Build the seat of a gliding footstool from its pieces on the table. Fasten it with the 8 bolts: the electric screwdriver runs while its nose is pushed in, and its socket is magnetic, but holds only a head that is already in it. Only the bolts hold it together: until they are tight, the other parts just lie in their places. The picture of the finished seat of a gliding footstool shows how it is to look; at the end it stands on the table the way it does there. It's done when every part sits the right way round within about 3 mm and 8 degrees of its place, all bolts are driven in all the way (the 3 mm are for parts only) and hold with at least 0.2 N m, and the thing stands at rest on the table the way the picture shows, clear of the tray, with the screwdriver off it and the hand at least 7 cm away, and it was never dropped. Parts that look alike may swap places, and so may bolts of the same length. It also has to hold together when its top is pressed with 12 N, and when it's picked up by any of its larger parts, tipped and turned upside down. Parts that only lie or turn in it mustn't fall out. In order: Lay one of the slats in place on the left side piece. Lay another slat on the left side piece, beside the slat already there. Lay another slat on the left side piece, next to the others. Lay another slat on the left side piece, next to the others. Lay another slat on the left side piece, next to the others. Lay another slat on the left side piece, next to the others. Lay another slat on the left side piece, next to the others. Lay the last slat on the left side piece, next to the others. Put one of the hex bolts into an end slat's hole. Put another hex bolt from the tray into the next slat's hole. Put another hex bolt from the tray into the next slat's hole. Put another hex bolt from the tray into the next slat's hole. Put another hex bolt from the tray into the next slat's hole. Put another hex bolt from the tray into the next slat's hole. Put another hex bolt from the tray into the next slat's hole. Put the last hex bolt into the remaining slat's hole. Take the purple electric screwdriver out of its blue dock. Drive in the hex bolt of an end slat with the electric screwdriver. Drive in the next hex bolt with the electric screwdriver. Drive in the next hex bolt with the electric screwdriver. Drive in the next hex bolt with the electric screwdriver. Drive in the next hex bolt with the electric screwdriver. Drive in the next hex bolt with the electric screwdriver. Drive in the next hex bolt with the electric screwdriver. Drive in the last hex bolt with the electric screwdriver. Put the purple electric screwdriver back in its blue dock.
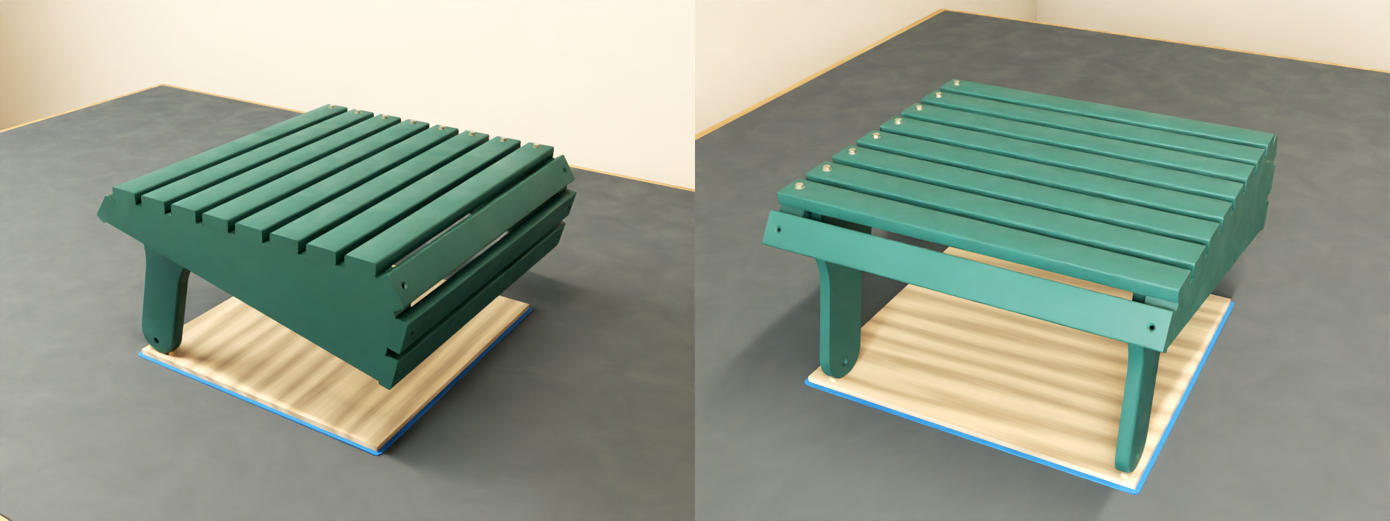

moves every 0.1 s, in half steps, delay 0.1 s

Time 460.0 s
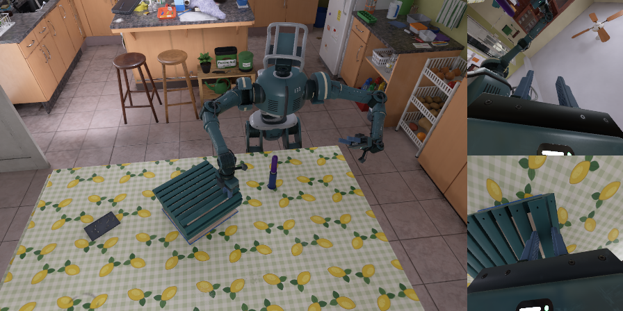C544 R494770473498600498563499423026e472707544 L633742532410460482542430443046e699739611

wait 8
R500502500
R501506502
R501510502
R500510500
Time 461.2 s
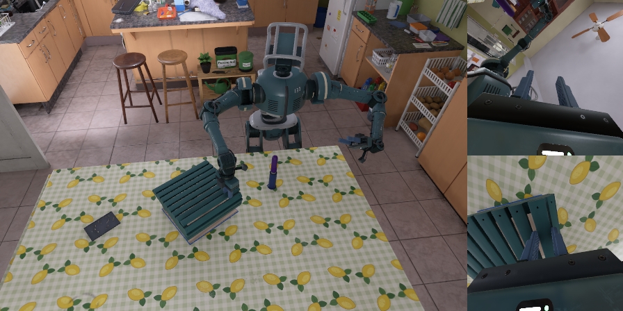C544 R494771473498600498563499423026e472707545 L633742532410460482542430443046e699739611

R500512500
R500512500
R500512502
R500512500
